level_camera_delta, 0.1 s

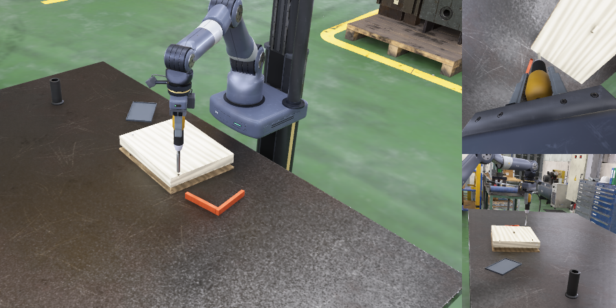R -108 840 1448, 0 100 0, -2 0 100, 36. Base. Camera 1062, 3 54 84, 100 -5 0

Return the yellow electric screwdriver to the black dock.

R486478514499505500464
